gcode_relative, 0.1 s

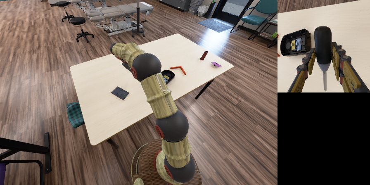R 663 84 189, -18 -60 -78, -54 72 -44, 36. Base. Camera 52 185 793, 58 -8 -81, -13 -99 0

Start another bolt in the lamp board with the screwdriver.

G91 G1 X8.2 Y-21.1 Z4.9 A-2.3 B2.6 C2.5 S0.0
